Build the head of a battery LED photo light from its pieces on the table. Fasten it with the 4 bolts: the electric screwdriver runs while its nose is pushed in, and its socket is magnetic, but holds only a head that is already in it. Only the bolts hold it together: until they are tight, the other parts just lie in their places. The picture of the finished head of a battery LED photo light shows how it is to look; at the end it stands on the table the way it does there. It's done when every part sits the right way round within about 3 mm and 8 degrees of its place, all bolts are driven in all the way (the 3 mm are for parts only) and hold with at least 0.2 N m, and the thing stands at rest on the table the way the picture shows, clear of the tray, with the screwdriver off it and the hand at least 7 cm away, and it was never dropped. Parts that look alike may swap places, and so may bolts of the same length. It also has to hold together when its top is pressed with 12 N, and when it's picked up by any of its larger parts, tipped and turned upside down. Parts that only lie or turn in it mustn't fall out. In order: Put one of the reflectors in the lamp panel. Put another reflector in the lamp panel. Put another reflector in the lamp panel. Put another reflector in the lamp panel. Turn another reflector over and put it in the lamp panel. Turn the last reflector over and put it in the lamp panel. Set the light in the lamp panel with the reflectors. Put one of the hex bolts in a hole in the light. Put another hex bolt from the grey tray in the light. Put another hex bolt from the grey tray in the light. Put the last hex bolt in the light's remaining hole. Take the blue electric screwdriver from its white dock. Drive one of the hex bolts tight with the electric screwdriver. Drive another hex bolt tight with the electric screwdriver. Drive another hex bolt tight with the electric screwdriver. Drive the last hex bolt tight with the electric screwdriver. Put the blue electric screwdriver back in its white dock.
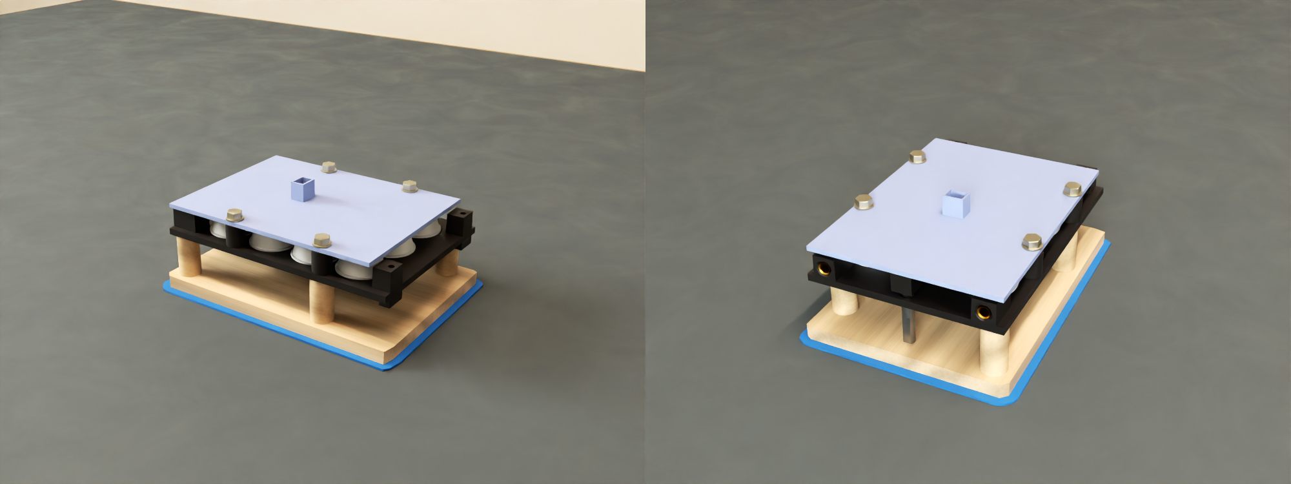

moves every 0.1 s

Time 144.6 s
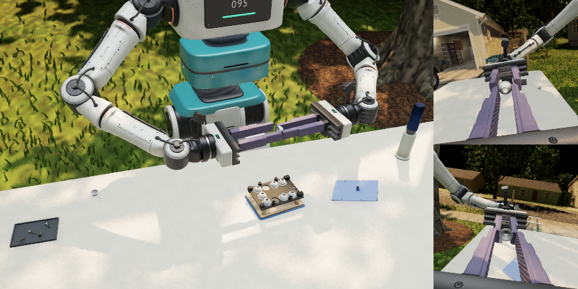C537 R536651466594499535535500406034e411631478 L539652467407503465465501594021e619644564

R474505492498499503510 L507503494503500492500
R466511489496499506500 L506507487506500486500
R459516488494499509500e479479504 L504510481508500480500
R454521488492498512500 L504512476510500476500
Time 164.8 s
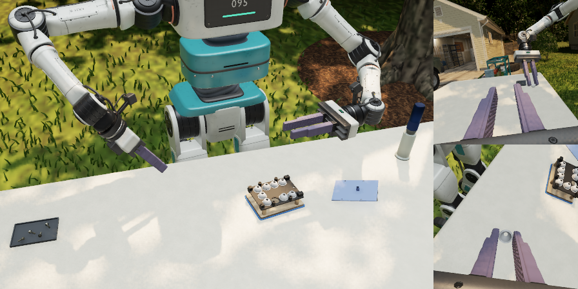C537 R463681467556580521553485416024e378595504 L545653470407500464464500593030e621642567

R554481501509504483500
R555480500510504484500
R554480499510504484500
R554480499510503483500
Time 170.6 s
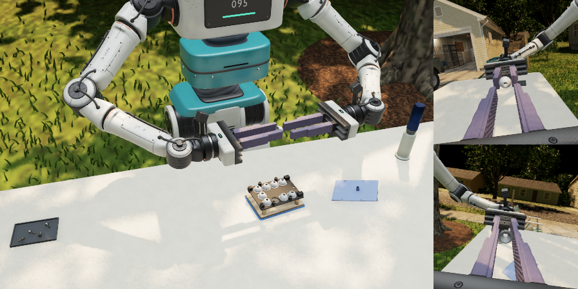C537 R539651467594499535535500406024e412633479 L544653470407500464464500593030e621642567

L497499499499500499500
L496498499
L495499498500501499500
L495499498500501499500
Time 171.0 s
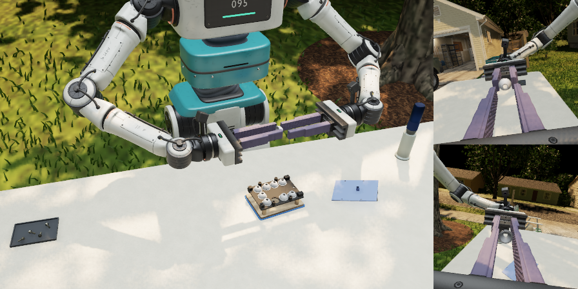C537 R539651467594499535535500406024e412633479 L542652469406502465465501594030e621642566

L496499498
L496499498500500499500
L495500498
L495500498
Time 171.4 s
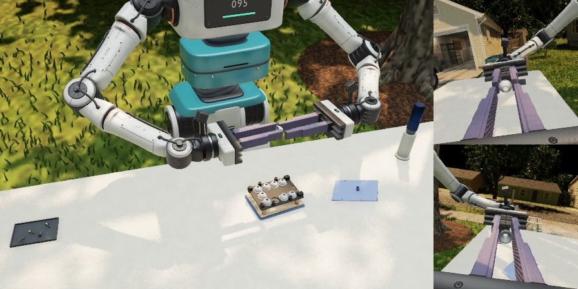C537 R539651467594499535535500406024e412633479 L541652468406503465465501594030e621642564

L496500499
L496500499
L496500499
L497500499
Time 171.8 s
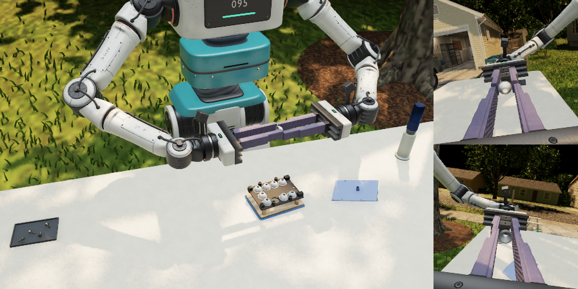C537 R539651467594499535535500406024e412633479 L539652468406502465465501594030e620643564

L498500499
hold
hold
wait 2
Le489514503
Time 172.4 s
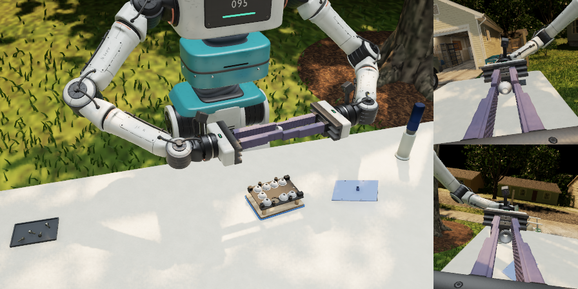C537 R539651467594499535535500406024e412633480 L539652467406503465465501594030e620643563

L500500500500500500497
hold
hold
hold
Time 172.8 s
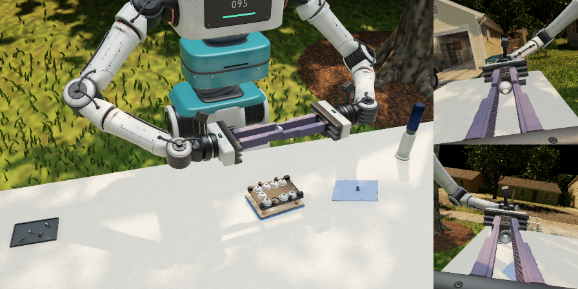C537 R539651467594499535535500406024e412633480 L539652467406502465465501594027e617646564

L499500500500500500497
hold
L499500500500500500497
hold
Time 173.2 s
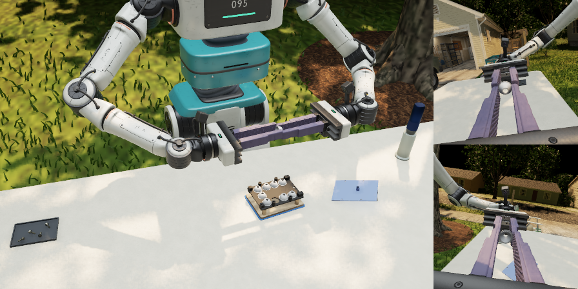C537 R539651467594499535535500406024e412633480 L539652467406502465465501594021e617646564

L500500500500500500497
hold
hold
L500500500500500500497
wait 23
R500500500500500500510
hold
hold
hold
hold
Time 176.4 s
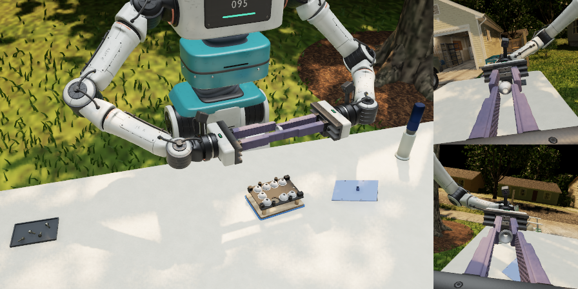C537 R539651467594499535535500406033e412633479 L539652467406502465465501594021e617646564

hold
hold
R497500499 L501500500
R494500497 L503500501
R487503493500500502500 L506503499501500496500
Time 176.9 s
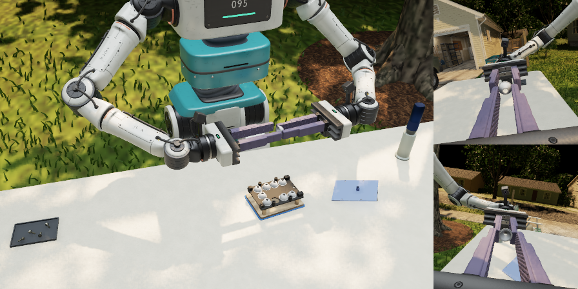C537 R537651466594499535535500406034e411633480 L539652468406503465465501594021e617646565

R481507490498499504540 L509507497503500492500
R478516485496498510540 L510512492505500487500
R477526480494498516540 L510518488508500481500
R477535475491497522540 L511522484510500476500
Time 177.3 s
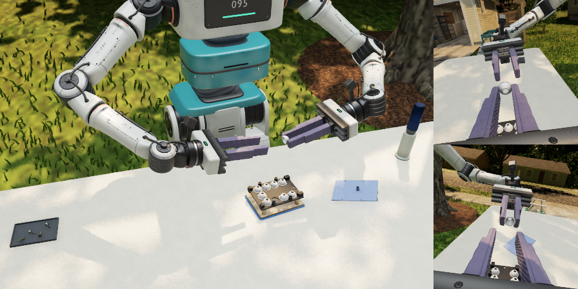C537 R527660459591519537537499407045e408627478 L544659464410528466465501594021e622639560

R478541473489496526540 L511523482511500474500
R480540474489496526540 L511524483511500473500
R482535477490497523540 L509523485511500472500
R486525482493498517540e511484488 L503522488511499472500
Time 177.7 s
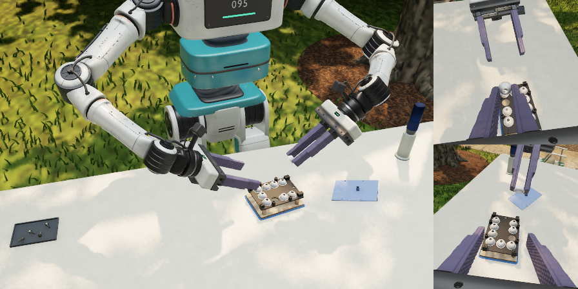C537 R519676448576554536543500410074e412619472 L547669456429566475466499594021e624627545

R491515488496499511540 L497522490510499472500
R496507494497500506540 L493521493510499472500
R499503499499500502528 L490520495510499472500
L489520496510499472500
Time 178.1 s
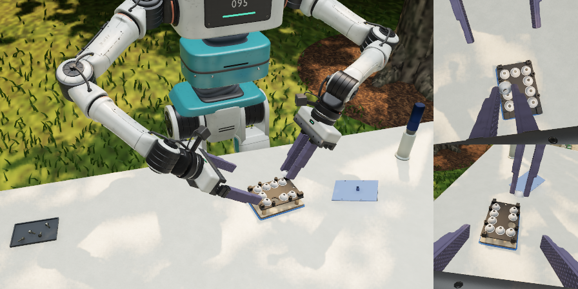C537 R517679446571561535543501410128e414615470 L544678454463592487464499593021e615617526

R500499500500500500500 L489520496510499473500
L491519497509499476500
L493519498507499480500
L495519498504499487500
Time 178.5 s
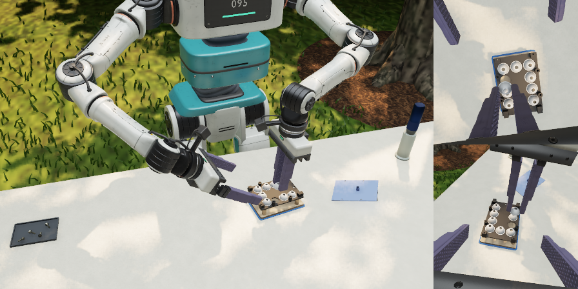C537 R517679446571561534543500410128e414615469 L540687452496600499463499593021e594612510

L497520499502500493500
L499516500
L499510500
L500505500
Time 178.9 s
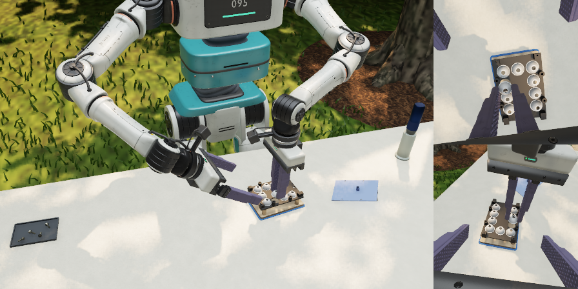C537 R517679446571561534543500410128e414615469 L540693452500600500463500593021e589614508

hold
hold
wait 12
L500501500
L500502500500499499500
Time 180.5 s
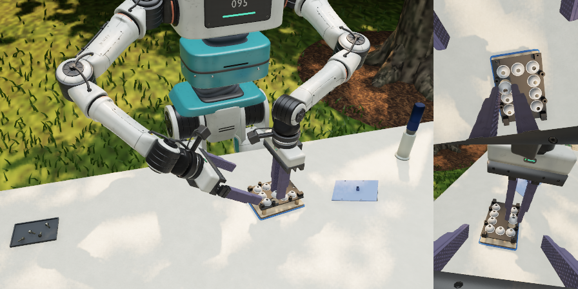C537 R517679446571561534543500410128e414615469 L540693452500600500463500593021e589614508

L500503500
L500504501
L500505500
L500506500
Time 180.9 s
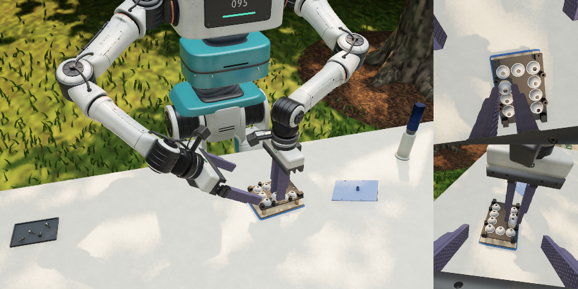C537 R517679446571561534543500410128e414615469 L540695452500600500462500592021e588615508

L500506500
L500505500
L499504500
L499503500
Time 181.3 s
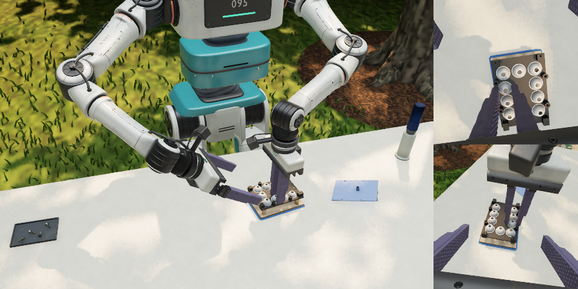C537 R517679446571561534543500410128e414615469 L540697452501600500462500592021e588616508

L500503500
hold
L500501500
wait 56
L500501500500500500506
hold
hold
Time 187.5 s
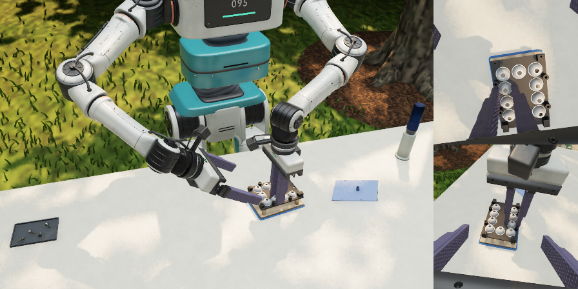C537 R517679446571561534543500410128e414615469 L540698452500600500462500592021e587616508

hold
hold
hold
R503501501 L500498500
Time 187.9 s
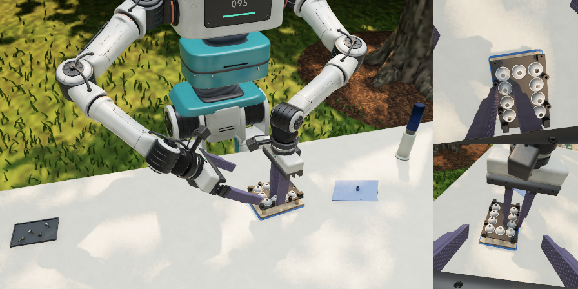C537 R517679446571561534543500410128e414615469 L540699452500600500462500592027e587617508

R508503503 L500495500
R515506506 L501490500500499500500
R522508509 L503486500500497499500
R523508509 L510484501499490498540
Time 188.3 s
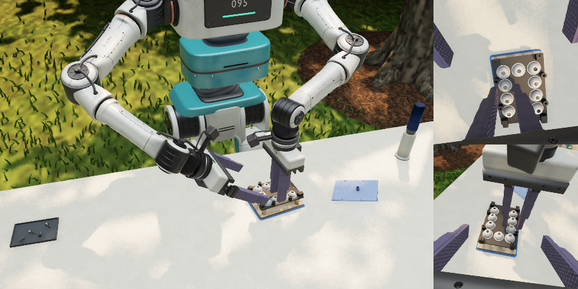C537 R523681448571561535543500410128e418617468 L540695452501600500460500592027e589614508

R518506507 L520486503498480498540
R511504504499500500500 L530489505498469497540
L539493506497460496540
R501500500 L544495506495455495540
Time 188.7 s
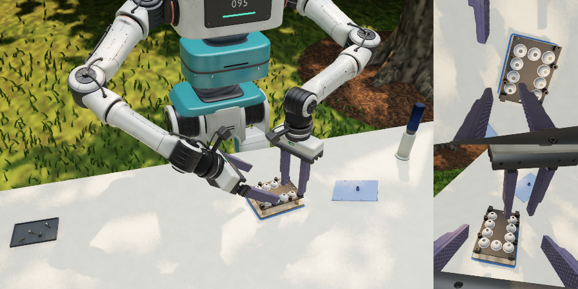C537 R529683451571561534544500410128e421618467 L553690454506600498425506566057e598612512

L545496507494453496540
L545497508493452496540
L545498508492452496520e524497517
L545497508491453497500
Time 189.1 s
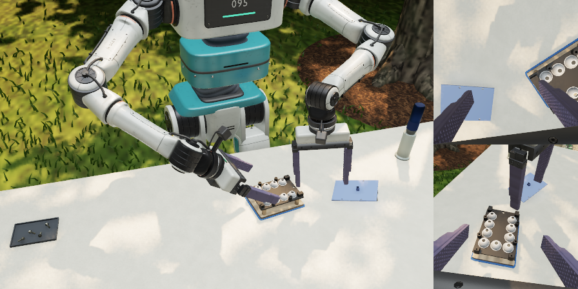C537 R529683451571561534543500410128e421619467 L573688457515599495401515498116e609611519

L545495508490453498500
L545496508489453498500
L545496507488454498500
L542499506489457498500
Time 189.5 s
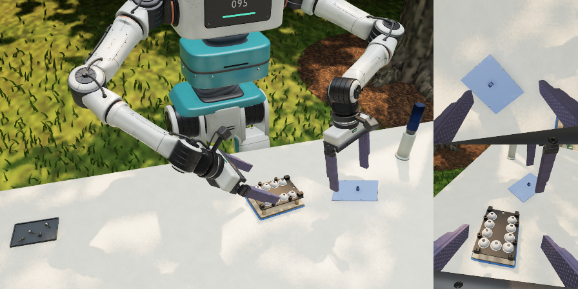C537 R529682450571561534543500410128e421619467 L593686461523597491427511432116e619612529

L536504506490463499500
L527510504491473499500
L516515502494484499500
L508516502497492500500
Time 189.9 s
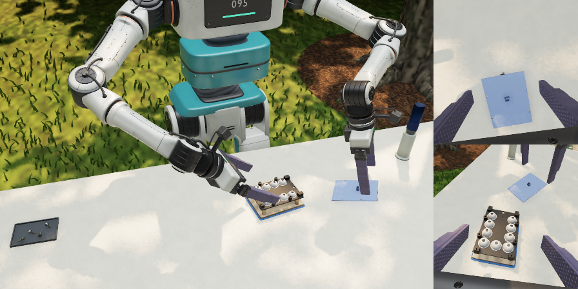C537 R529682451571561534543500410128e421619467 L605690463528596490462501407116e622615534

L503513501499497500500
L500508500
hold
hold
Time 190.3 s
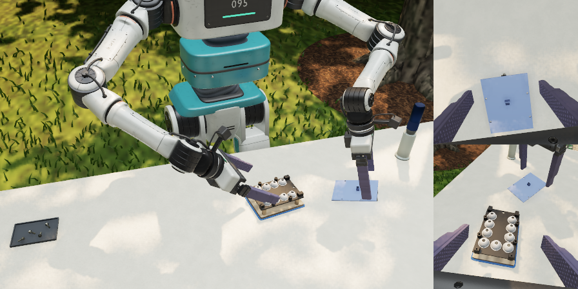C537 R529683451571561534543500410128e421619467 L605694463528595490465500406116e622617535

hold
hold
L500500500
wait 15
L501501500
L501504500
L502508500
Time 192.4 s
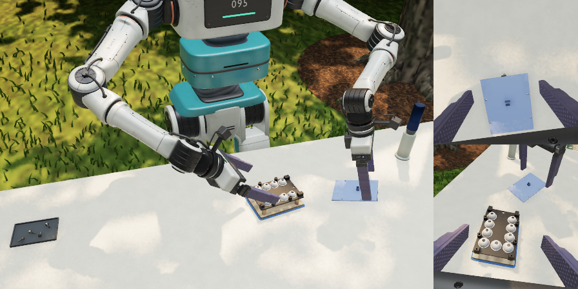C537 R529682451571561534543500410128e421619467 L606695463528595490465500406116e622617535

L503511500
L504512500
L503510499
L502508499
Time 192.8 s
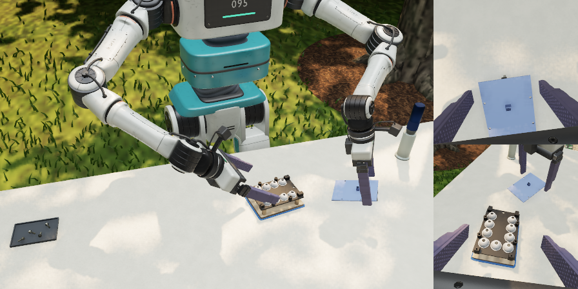C537 R529682451571561534543500410128e421619467 L607700462528596490465500406116e621619535

L502506499
L501504499
hold
hold
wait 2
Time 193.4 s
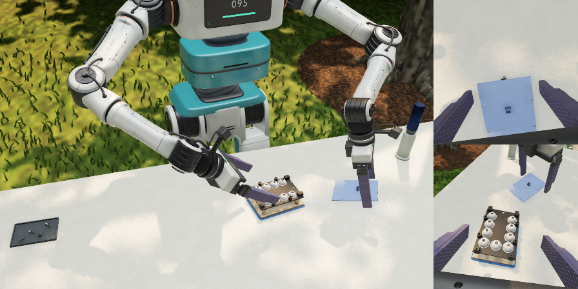C537 R529682450571561534543500410128e421619467 L607701462528595490465500406116e621620535

Le499507503
L500500500500500500460
L500500501500500500460
L501500500500500500460
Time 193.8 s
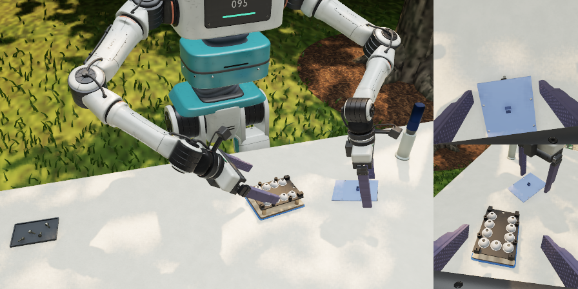C537 R529683451571561534543500410128e421619467 L607701462528596490465500406116e621621536

L501500500
L500500500500500500460
L500500500500500500460
L500500500500500500490
L500500500500500500490
L500500500500500500490
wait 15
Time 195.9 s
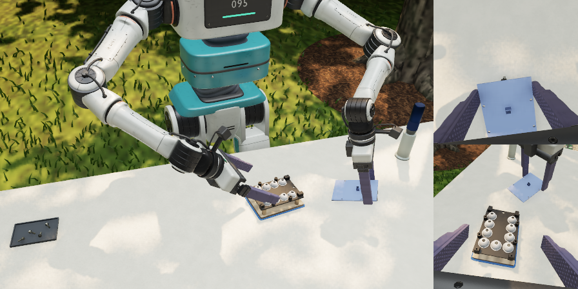C537 R529682450571561534543500410128e421619467 L608701462528596490465500406090e621621536

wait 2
R499499500 L500498500
R495497498501500498500 L500495500
R488494494503500495500 L499490500
R478490490505500491500 L498481500
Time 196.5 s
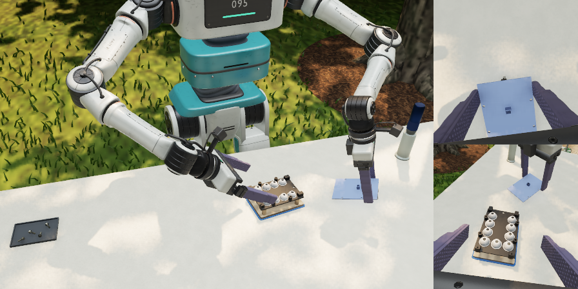C537 R526681449573558535543500410128e419619468 L608699462528596490465500406090e621620536

R471485487506500488500 L496475500500499501500
R468484485506500486500 L488474500500496502500
R471485486505500487500 L477477501500492504500
R480489490504500491500 L464482500499487506500
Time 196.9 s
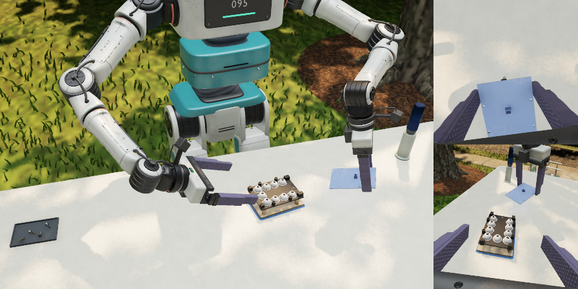C537 R513675443583540539543499410128e413623473 L602688462525596491471498404090e622617534

R489494495503500495500 L455488500499484507500
R495498498 L448492501499482508500
L446494501500481509500
L445494501500481509500
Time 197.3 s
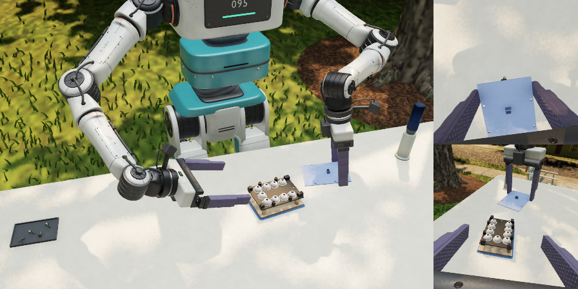C537 R510673442585535540543500410128e413624473 L580684463515599495498495400090e614620527

L446493501501481509500
L446493500501481509500
L451495500501482508500
L460501500501485506500
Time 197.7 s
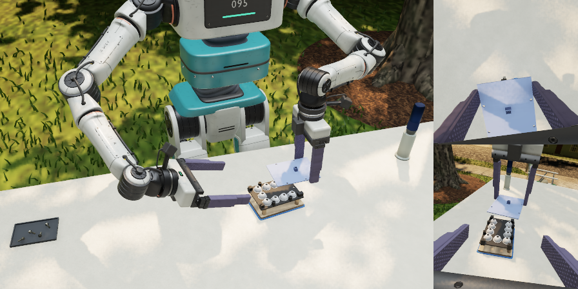C537 R510673442584535540543500410128e413624473 L557681463504600499527498404090e603624520

L471508501501489504500
L483513501501494503500
L492515500
L497513500500499501500
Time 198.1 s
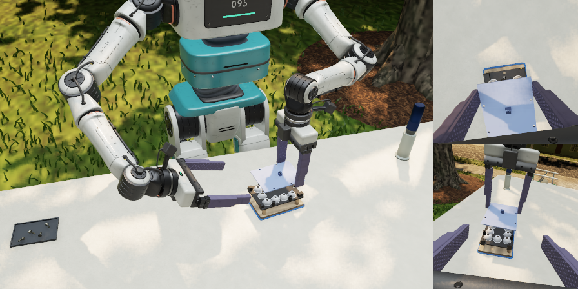C537 R510673442584535540543500410128e413624473 L549686463499600501537501407090e598627518

L499508500
L500503500
hold
hold
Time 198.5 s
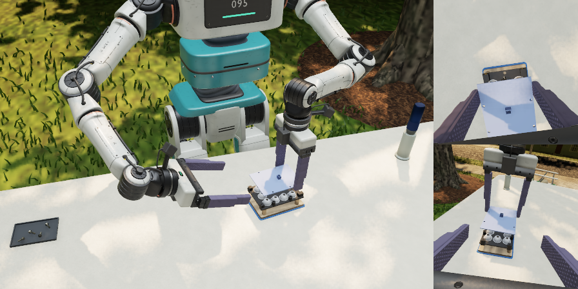C537 R510673442584535540543500410128e413624473 L548688463499600501538501407090e598628518

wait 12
L501501500
L502503500
L503504501499500500500
L503505501
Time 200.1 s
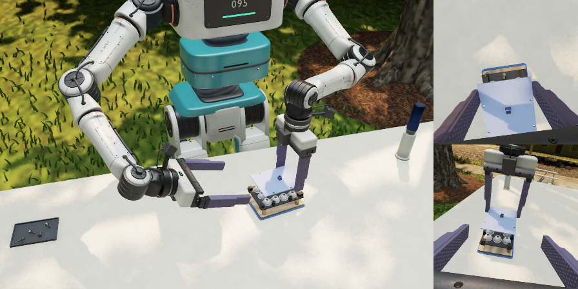C537 R510673442584535540543500410128e413624473 L549689463499600500538500407090e599629519

L502505501
L501504501
L501502500
L500501500499500501500
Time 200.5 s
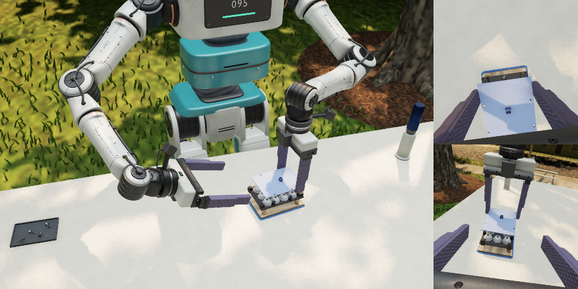C537 R510673442584535540543500410128e413624473 L550691463499600500538500407090e599629520

hold
L500500500500500500500
hold
hold
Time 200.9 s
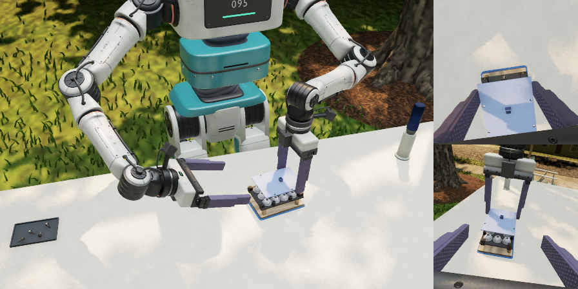C537 R510673442584535540543500410128e413624473 L550691463499600499538500407090e600629520

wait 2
L500499500499500501500
hold
L500500500499500502500
L500501500
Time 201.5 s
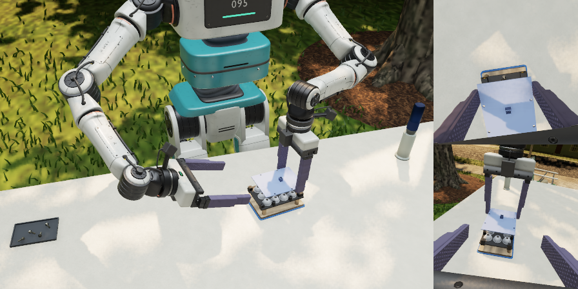C537 R510673442584535540543500410128e413624473 L550691463497600498538499407090e601630521

L500502500
L500502500
L500503500
L500504500
L500500500
hold
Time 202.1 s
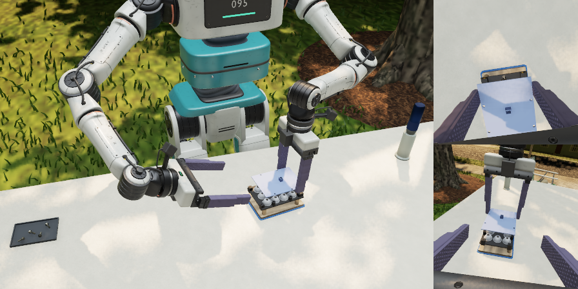C537 R510673442584535540543500410128e413624473 L550691463497600498537499407090e601630521

hold
hold
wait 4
L500501500501500498500
L499501500
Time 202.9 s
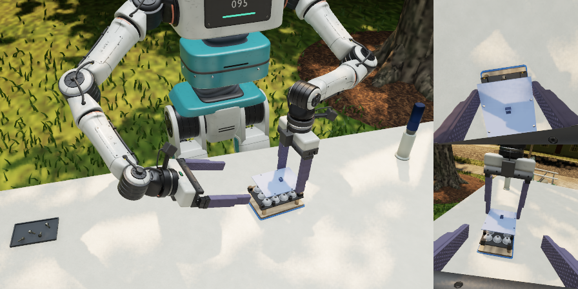C537 R510673442584535540543500410128e413624473 L550691463498600498538499407090e600630521

L499501500501500499500
hold
L500501499
hold
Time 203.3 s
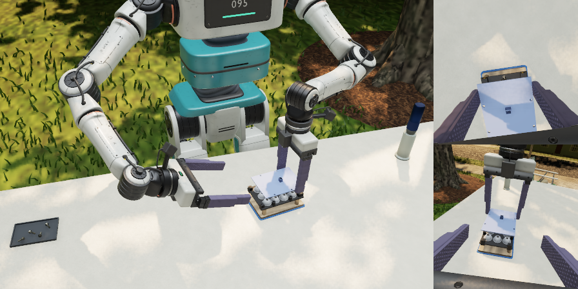C537 R510673442584535540543500410128e413624473 L550691463499600499537500407090e599629520

hold
L501501500
hold
hold
L500501501
